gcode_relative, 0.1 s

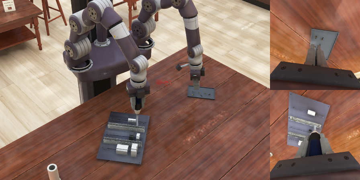R 433 -81 179, 0 -1 -100, 26 97 -1, 33. L 369 334 66, 11 10 -99, -71 71 -1, 8. Base. Camera 1397 -709 1218, -65 41 -64, 53 85 1

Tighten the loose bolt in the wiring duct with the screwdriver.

T1 G91 G1 X2.9 Y3.8 Z-2.3 A0.0 B0.0 C0.0 S0.4
T2 G91 G1 X0.0 Y0.0 Z0.0 A0.0 B0.0 C0.0 S8.8
